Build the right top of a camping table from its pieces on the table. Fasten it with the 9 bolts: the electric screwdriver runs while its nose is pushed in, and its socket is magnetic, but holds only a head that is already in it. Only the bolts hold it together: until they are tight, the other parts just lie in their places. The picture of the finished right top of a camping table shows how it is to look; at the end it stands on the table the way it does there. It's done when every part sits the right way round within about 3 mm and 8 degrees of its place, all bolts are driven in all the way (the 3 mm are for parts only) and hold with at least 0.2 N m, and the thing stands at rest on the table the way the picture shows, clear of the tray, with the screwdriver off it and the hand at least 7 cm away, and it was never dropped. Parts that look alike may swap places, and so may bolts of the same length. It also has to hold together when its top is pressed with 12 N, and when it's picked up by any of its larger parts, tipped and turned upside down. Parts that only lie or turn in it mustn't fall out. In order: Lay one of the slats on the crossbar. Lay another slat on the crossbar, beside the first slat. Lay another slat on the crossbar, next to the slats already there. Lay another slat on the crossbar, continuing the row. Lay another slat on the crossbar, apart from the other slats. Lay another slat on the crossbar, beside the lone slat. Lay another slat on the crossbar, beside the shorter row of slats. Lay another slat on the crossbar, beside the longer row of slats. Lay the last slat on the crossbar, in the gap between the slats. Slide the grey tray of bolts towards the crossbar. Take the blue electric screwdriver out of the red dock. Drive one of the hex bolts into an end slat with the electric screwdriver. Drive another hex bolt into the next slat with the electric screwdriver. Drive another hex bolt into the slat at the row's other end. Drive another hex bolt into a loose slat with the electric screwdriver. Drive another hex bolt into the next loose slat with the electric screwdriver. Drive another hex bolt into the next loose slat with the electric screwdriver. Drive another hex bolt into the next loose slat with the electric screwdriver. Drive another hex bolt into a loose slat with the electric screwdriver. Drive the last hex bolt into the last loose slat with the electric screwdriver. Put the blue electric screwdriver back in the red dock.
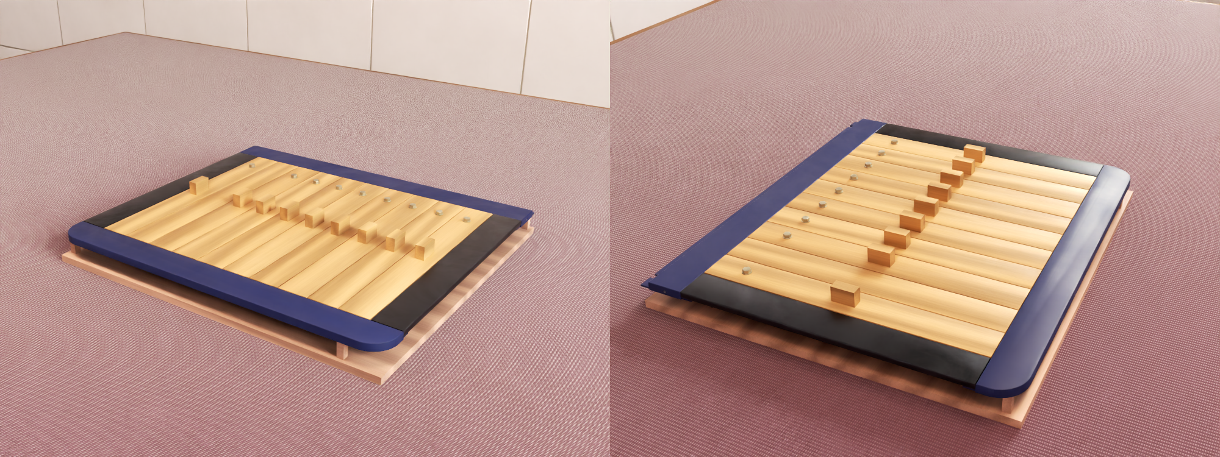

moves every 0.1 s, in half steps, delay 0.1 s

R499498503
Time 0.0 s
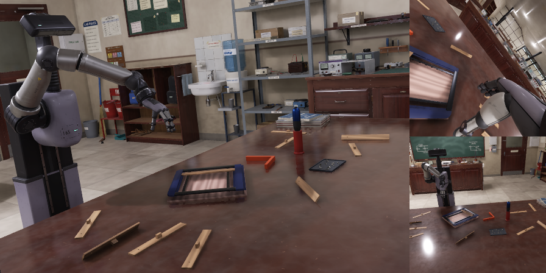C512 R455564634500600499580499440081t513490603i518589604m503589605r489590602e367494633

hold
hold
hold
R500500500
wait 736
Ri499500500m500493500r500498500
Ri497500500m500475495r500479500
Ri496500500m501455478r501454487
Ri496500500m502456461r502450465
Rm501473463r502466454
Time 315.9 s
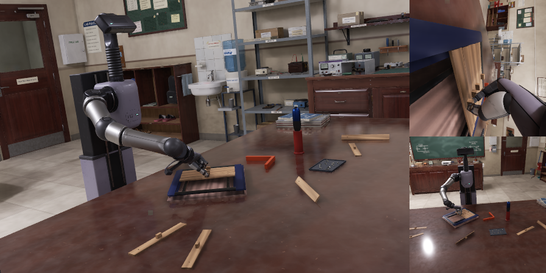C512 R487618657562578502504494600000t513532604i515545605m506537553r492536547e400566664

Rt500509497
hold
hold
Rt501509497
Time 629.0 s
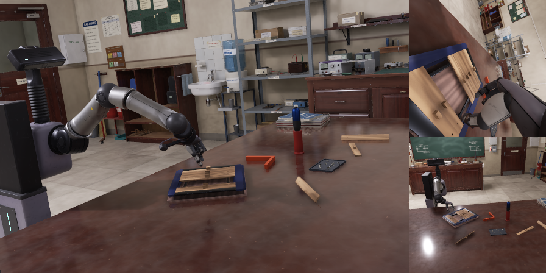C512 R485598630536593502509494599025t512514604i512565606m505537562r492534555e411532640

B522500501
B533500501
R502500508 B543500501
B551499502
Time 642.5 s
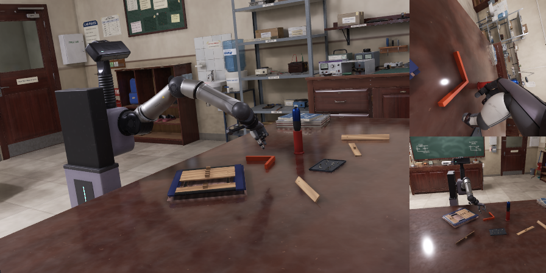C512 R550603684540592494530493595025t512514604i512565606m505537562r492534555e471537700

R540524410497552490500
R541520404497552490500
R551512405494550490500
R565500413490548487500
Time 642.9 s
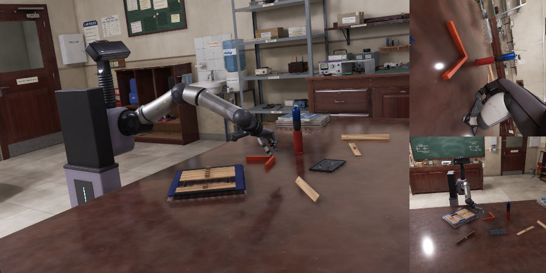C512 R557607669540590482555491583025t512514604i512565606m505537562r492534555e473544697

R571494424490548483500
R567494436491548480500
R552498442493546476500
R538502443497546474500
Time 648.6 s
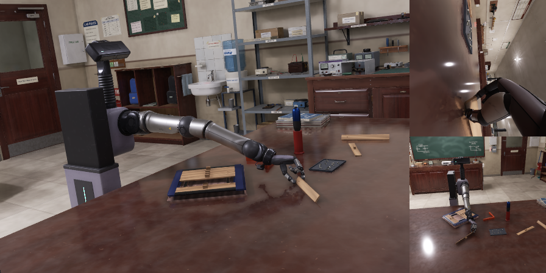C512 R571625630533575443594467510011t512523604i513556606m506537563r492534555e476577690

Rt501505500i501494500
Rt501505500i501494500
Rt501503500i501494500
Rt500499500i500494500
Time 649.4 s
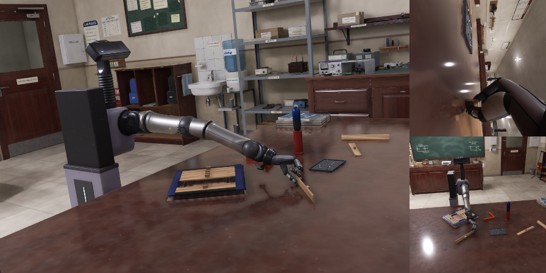C512 R571625630533575443594467510000t513529604i514544606m506537563r492534555e476577690

Ri501493498m500500497
Rm500500497r500500498
Rt501506498r500500498
Rm500500497r500500498
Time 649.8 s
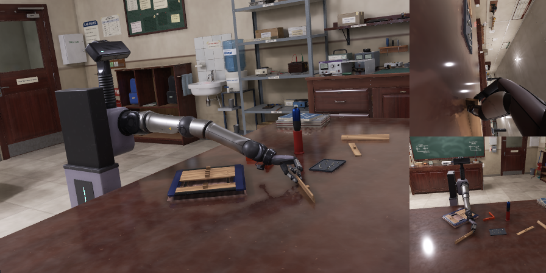C512 R571625630533575443594467510000t512531605i514545606m506537559r492534552e476577690

Ri501493497r500501498
Rm500500498
Rt500508498m500501498
Rr500501499
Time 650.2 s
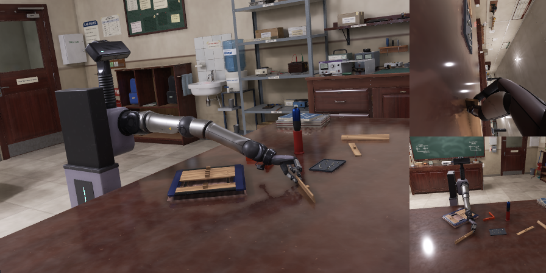C512 R571625630533575443594467510000t513530605i514544605m506537556r492535550e476577690

hold
Rt501507498
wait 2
Re494504494
hold
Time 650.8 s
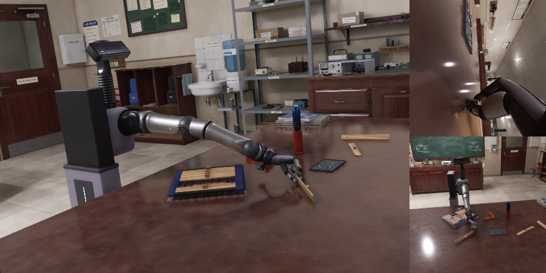C512 R571625630533575443594467510000t513531605i514544605m506538554r492536549e476577690

hold
hold
R496496505e492498491
R492496514502506499500e482474478
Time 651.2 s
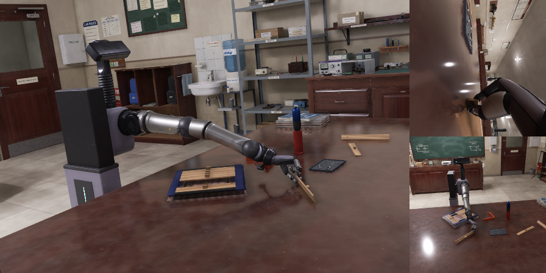C512 R571625630533575443594467510000t513531605i514544605m506538554r492536549e476577689

R483496526506512499500
R470496543509520499500
R458498559513526499500
R453496571517530497500
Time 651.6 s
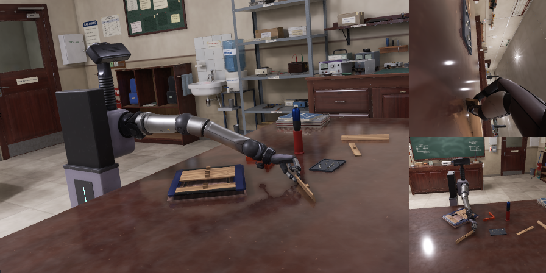C512 R570624633530576443594467505000t513531605i514544605m506538554r492536549e473572685

R455494577516530495500i501494498
R456494579517532497500
R456496576515532498500
R464498565513528499500i501493498
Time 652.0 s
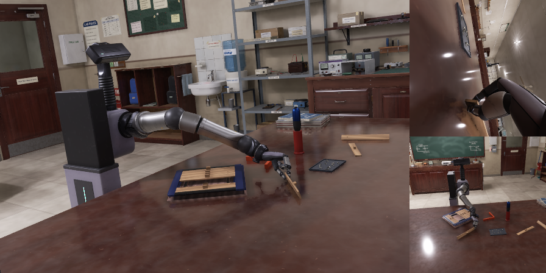C512 R563624644522581445593465486000t512531605i514544605m506538554r492536549e464565678

R471500554511522498500
R482500536507514500500
R490500519504508500500
R496498509
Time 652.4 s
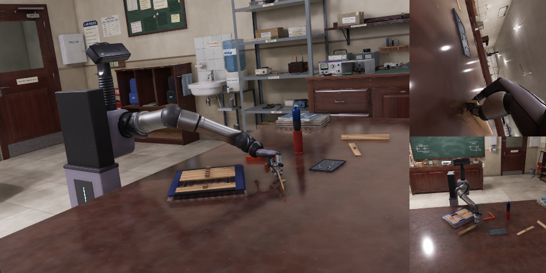C512 R558624653516584448590466472000t512531605i514544606m506538554r492536549e462563677

hold
Ri501494498
hold
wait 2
Rt502505498i501496498
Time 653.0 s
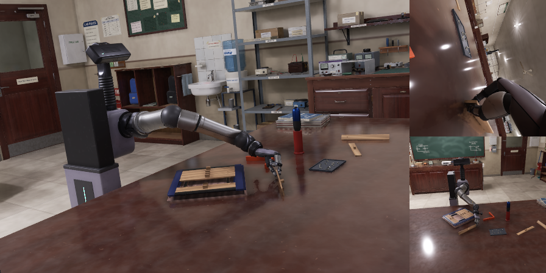C512 R557624654515585449589466470000t512531605i514544606m506538554r492536549e462563677

Rt500501500i500499500
Rt500499500i500501500
Rt500498500i499502500
Rt500497500i499503500
Rt501496499i499508500
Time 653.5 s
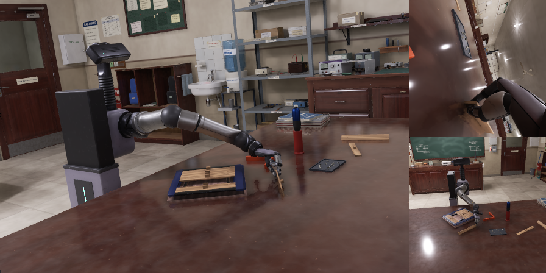C512 R557624654515585449589466470000t511528605i514544606m506538554r492536549e462563677

Rt501488499i498521499m500499504r500499503
Rt501485500i499520499m500499506r500499504
Rt501489500i500514499m500499504r500499505
Rt501492501r500499504
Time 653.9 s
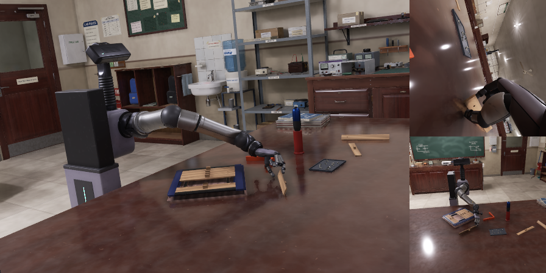C512 R557624654515585449589466470018t512519604i512563605m506537559r492535552e462563677

Rt501494500m500500503
Rt501493500
R498498501r500500501
R498490501t502493501
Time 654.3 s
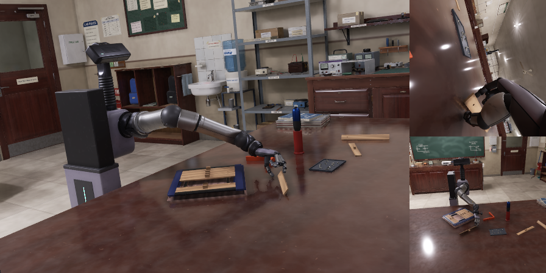C512 R557624654515585449589466470022t512517604i513565605m506537562r492534555e462562677

R497478502t502493501
R496456500
R496440500t500500501
R498442501t499503500
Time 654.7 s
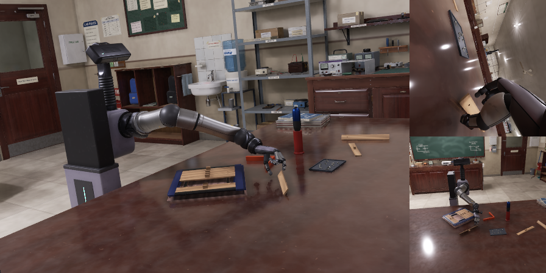C512 R557620654515585449589466470028t514510605i513565605m506537562r492534555e461561676

R498454501t499504500
R499472503
hold
hold
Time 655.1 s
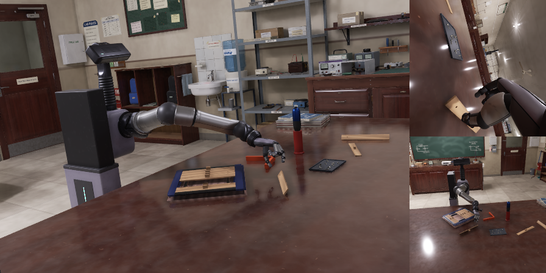C512 R557613654515585449589466470025t513513605i513565605m506537562r492534555e458559675

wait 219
R499494503
R501480502
R501466502
R499456503
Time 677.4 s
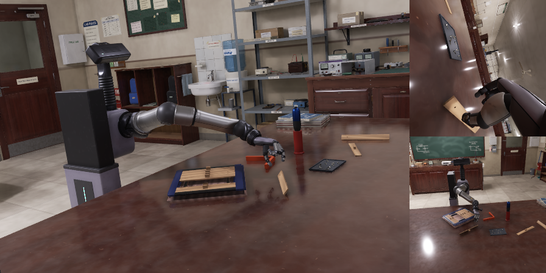C512 R557612654515585449589466470025t513514605i513565605m506537562r492534555e458559675

R499456503
R499468503
R499482503
hold
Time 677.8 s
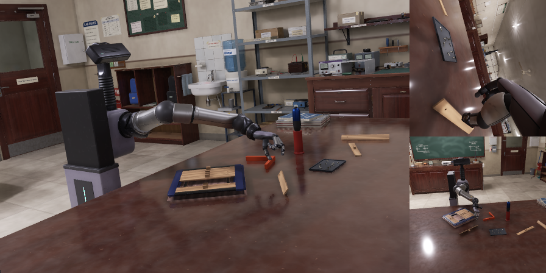C512 R557606654515585449589466470025t513514605i513565605m506537562r492534555e457557675

hold
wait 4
Rt504502500i500504500m500500502
Rt523514499i502522498m499500516r500499507
Rt540532489i507540489m498527540r498508530
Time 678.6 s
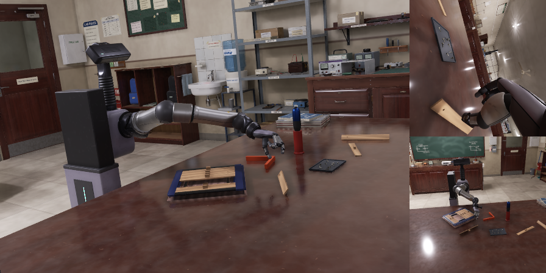C512 R557605654515585449589466470025t513514605i513566605m506537563r492534555e457557675

Rt540550474i511545481m498572535r494544545
Rt525546470i510537476m500589508r489586520
Rt507532477i510521481m501571481r491580497
Rt499516488r495551478
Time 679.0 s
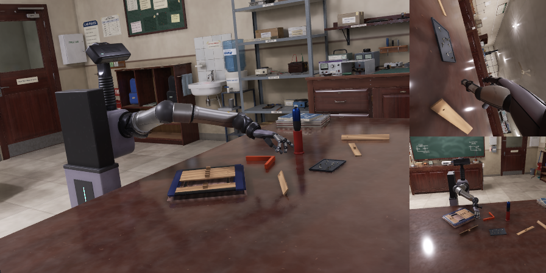C512 R557605654515585449589466470036t560557585i522613589m503598606r486572602e457557675

Rt498507495m501511488r499517484
Rt498503499
Rt498501499
hold
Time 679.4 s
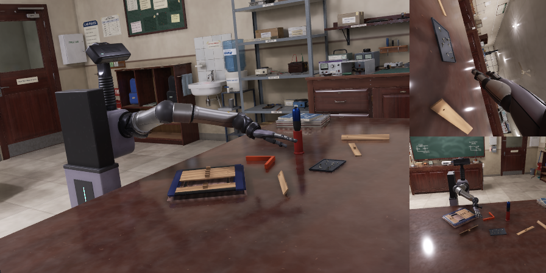C512 R557605654515585449589466470042t559573573i529622578m505632583r481623579e457557675

hold
hold
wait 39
R500498500i500496506m500497503r500496506
R506502494502496496500i499488512m500490511r501488513
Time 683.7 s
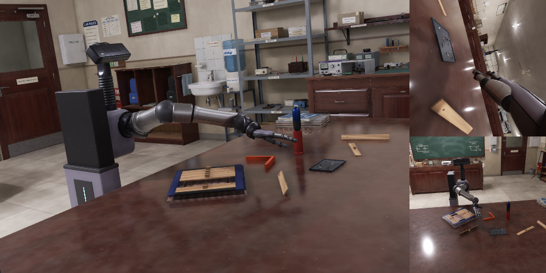C512 R557605654515585449589466470042t557573572i529622578m505632582r481624579e457557675

R513508486505492493500i499489511r501489512
R513508486505492493500i498490509m500488511r501493507
R508506491503494494500i499494505m500490508r501495503e497524490
Rm500496503r501496502e495534487
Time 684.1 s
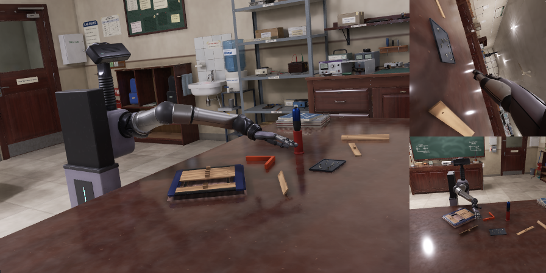C512 R559606652519585451589464472029t557573572i527610591m505619595r482611593e457558675

Ri500499501m500499501r499507493e494540485
R500498500t499501500i499495503m500495504r499504496e495540487
R504506491505492497500t498502500i499492505m500490506r500500499
R510520473511482491500t497503499i498487507m500485508r501492504
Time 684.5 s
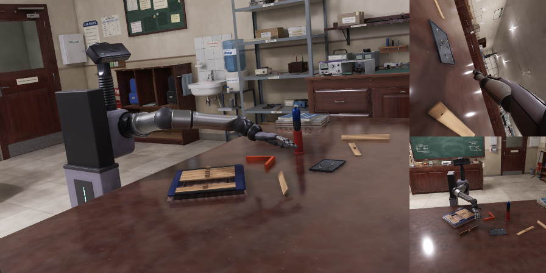C512 R559606652521585452589463473024t557574572i526606594m505614599r482610594e455563672

R506530462519472489500t495504499i498486506m500485507r501492504
R496532458525466492500i498486505m500483506r501495502
R482522462530466496500t497502499i498486504m500483504r500496501e477500488
R473508465531470501500t505497501i501508497m500508496r500501498
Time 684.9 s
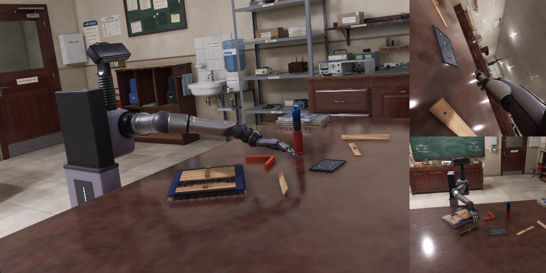C512 R560612646530589465591462482002t553577571i524589602m505594608r484598602e453566670

R464498470530474503500r500503497
R454492476529476511500r500503497
R449500488530476515500r499503496
R456522496525478515500t500499500
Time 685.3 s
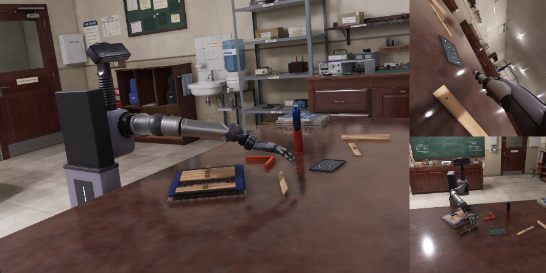C512 R553612641530594485594468489015t558574573i525598598m505605604r484596602e449568668

R469542502516484512500
R483552503508492507500r500502498
R493546504
R498528504
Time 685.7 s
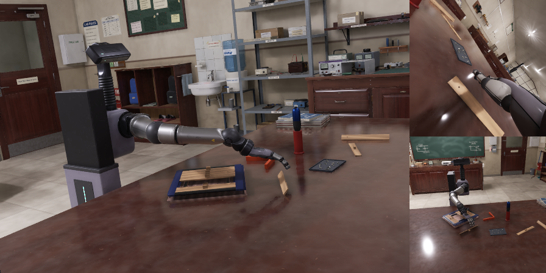C512 R549618640526597496596474494016t558574572i525599598m505605603r484599599e446575666

hold
hold
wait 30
R502504503
R507516505
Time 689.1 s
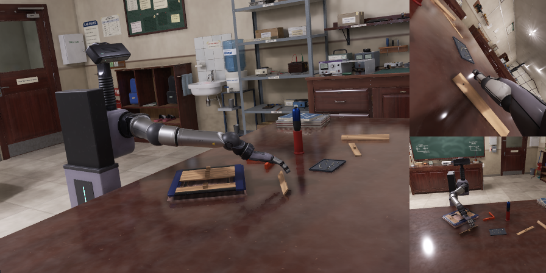C512 R548621641525597496597475494016t558573572i525599598m505605603r484599599e446576666

R508528507500498500500
R506534506
R496530505
R481520504
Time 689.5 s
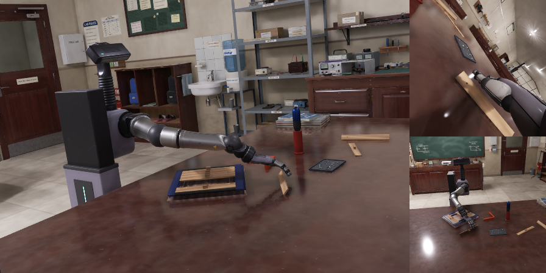C512 R550625641525597497597475495016t558573572i525599598m505605603r484599599e448579667

R470510504
R463502503
R460500503
R462498502
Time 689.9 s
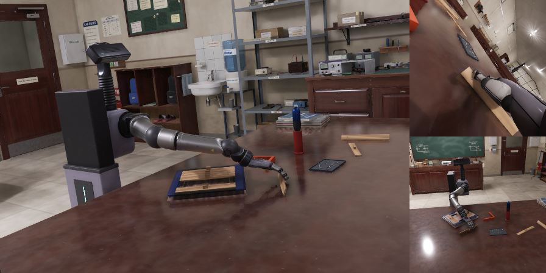C512 R546628641525597496597475495016t558573572i525599598m505605603r484599599e444579666

R467500496
R478500485
R486502476
R491502468
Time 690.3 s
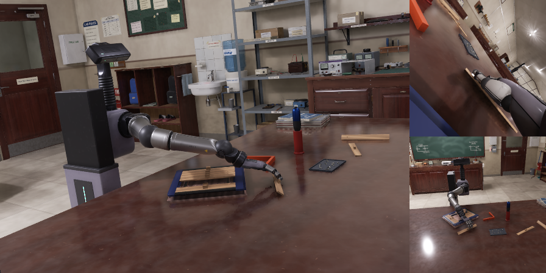C512 R541628640525597496597474495016t558573572i525599598m505605603r484599599e439578664

R491502468
R489502469
R486502476e497522502
R480500486
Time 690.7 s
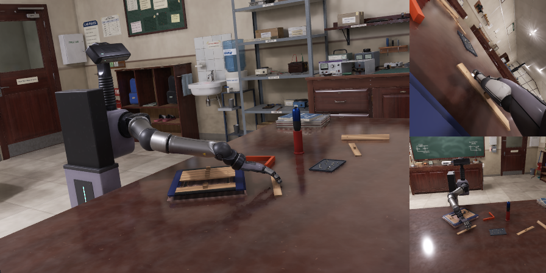C512 R539628635525597497597475495016t558573572i525599598m505605603r484599599e439581664

R470498497
R456498505
R444498507
R435496508
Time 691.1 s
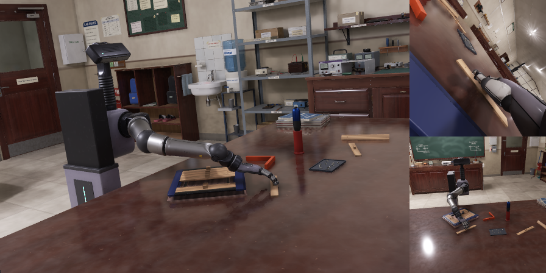C512 R535629633525597496597475495017t558573572i525599598m505606603r484599599e435582663

R433496509
R440496507
R456494507
R477486504
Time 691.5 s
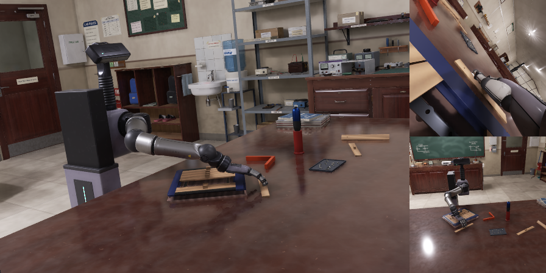C512 R525628634525597496597474495017t558573572i525599598m505606603r484599599e424579661

R495468503
R502442503
R501418502
R501398502
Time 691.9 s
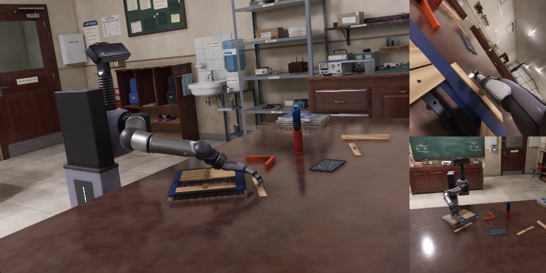C512 R522624634525597496597475495017t558573572i525599598m505606603r484599599e421576661

R499396503e505414509
R499410503e514388520
R499434503e519392524
hold
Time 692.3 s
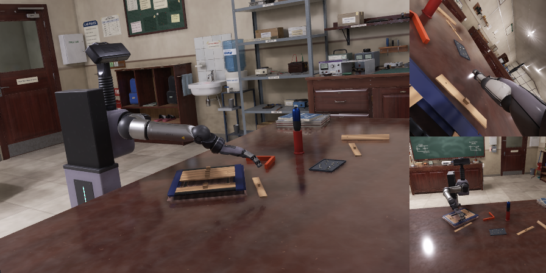C512 R522609634525597497597475495017t558573572i525599598m505606603r484599599e421564662

hold
hold
hold
hold
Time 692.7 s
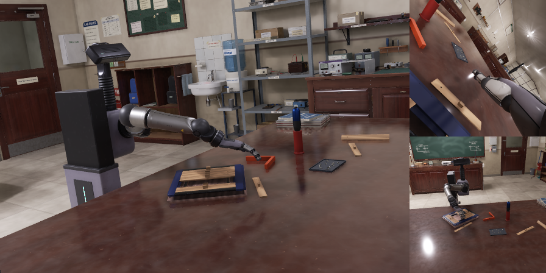C512 R522605634525597496597475495017t558573572i525599598m505606603r484599599e423555664

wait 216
Rt503495504i499499501m500496502
Rt504474517i495497503m499473504r501487504
Rt489446530i491493505m499442490r505456499
Rt461432528i489491504m500439466r507437473
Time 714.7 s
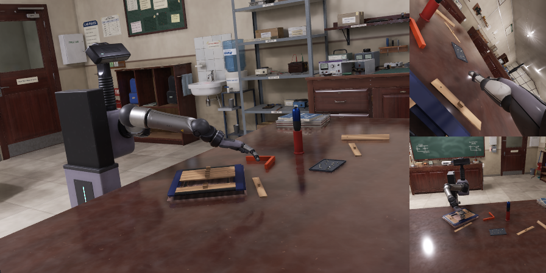C512 R522605634525597496597475495021t562560582i522598600m504589607r484592601e423555664

Rt456443517i492492503m501460457r506450456
Rt464462503m501485471
Rt482481497r501496481
Rt492491497m501499495r501499494
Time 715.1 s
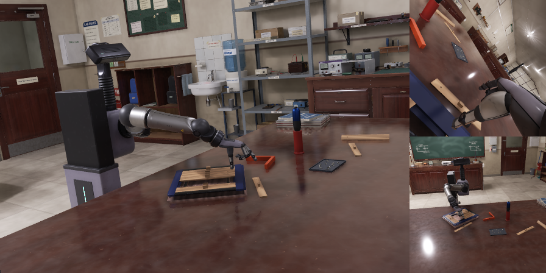C512 R522605634525597496597475495055t518496605i513589604m505537567r491533561e423555664

Rr500500496
Rr500501497
Rt499499500
hold
hold
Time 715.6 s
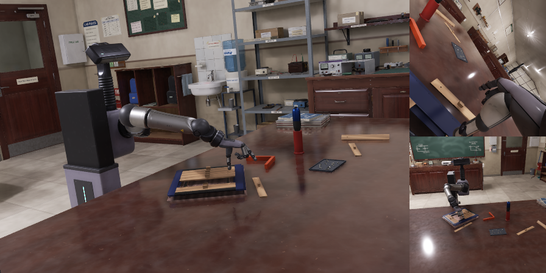C512 R522605634525597496597475495060t513490603i513589604m506536563r492534556e423555664

R501498502t500509502i500490502
R509500499493502504500t500505502i500490503
R518502499487502510500t500518504i500479503m500500498r500500498
R533506497477502516500t501530502i502468498m500500497
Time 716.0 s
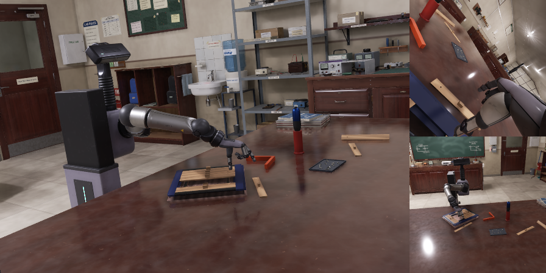C512 R523605634525597496597475495052t513495605i513582605m506536563r492534556e424555665

R544510495471502522500t501531501i502468496r500500497
R552514493466502525500t502533496i503469490m500500497
R552518493464504526500t503531484i504474485m500500497r500500498
R547526493467504524500t499498498i498508503m500500502r500500503
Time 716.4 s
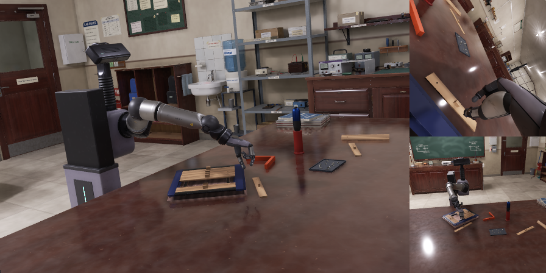C512 R529606632515597482599485497002t514526606i515546602m506536560r492534553e434549668

R540534493472502519500m500500504
R528540496480502514500
R515538498
R505526501
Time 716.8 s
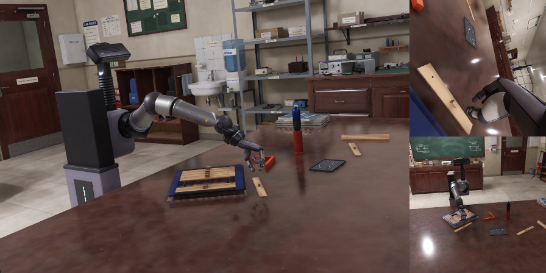C512 R535611631503594466600496497006t513526604i513552605m506536562r492534555e448547674

hold
hold
hold
hold
